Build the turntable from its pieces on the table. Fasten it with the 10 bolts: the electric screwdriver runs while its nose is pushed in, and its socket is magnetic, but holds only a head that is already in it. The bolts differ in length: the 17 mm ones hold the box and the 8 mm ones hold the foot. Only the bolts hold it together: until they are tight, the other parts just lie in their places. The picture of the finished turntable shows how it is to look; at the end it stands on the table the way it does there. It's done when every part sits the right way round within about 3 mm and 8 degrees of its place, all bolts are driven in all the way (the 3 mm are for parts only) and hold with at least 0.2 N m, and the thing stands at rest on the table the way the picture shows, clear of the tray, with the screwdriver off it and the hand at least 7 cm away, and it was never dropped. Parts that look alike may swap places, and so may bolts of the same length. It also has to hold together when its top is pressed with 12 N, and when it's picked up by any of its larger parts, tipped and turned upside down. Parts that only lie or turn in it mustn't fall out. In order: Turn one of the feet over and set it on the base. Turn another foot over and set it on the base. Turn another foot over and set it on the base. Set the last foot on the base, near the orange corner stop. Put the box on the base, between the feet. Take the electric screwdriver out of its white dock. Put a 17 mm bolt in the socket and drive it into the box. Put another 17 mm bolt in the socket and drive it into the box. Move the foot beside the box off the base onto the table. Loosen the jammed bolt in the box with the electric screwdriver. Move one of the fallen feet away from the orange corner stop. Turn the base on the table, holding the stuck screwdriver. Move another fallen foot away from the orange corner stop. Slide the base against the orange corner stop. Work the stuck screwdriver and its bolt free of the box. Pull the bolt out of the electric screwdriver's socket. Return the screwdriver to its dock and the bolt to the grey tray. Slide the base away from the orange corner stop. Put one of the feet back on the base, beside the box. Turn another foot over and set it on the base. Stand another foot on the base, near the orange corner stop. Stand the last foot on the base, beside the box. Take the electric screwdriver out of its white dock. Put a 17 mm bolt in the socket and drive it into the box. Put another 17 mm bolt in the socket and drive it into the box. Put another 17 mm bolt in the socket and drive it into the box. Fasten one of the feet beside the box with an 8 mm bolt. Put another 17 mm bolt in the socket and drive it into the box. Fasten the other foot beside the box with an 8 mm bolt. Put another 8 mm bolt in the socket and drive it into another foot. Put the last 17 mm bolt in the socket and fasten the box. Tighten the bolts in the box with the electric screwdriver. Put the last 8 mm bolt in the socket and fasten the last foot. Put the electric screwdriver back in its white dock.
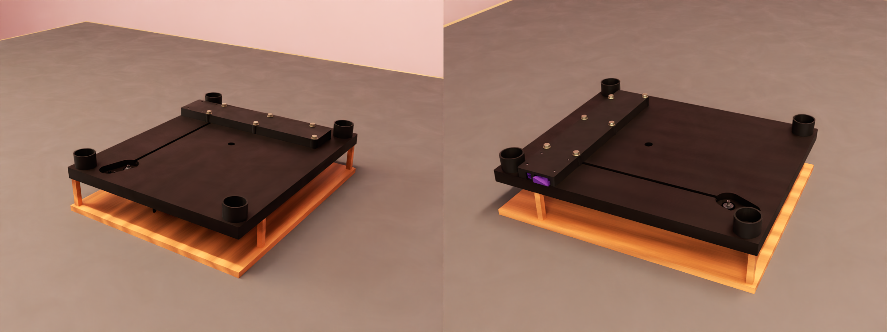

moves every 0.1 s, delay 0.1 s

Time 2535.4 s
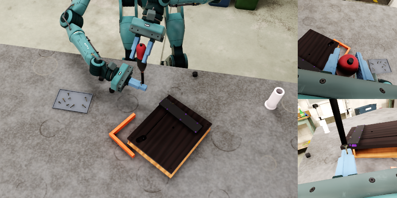C557 R499747422590512457457499410000e414741509 L492695412466559427409500542034e565689498

hold
hold
hold
hold
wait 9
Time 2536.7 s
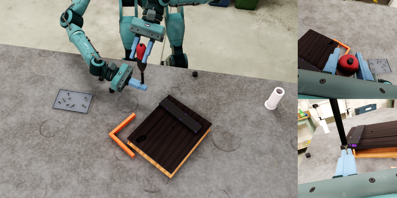C557 R499747422590512457457499410000e414741509 L492695412466559427409500542034e565689498

hold
hold
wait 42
L499500501
R500499500500500500514
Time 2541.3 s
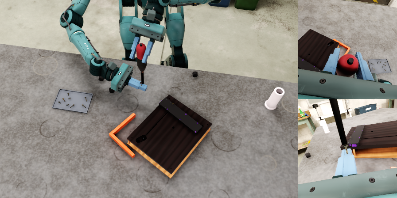C557 R499747422590512457457499410000e414741509 L492695412466559427409500542034e565689498

R500499500500500500507 L499500501
R500499500 L499500500
hold
hold
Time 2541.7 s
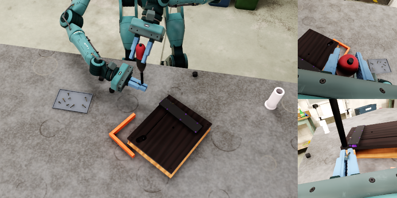C557 R499747422590512457457499410004e414741509 L492696412466559427409500542034e565689498

hold
hold
hold
hold
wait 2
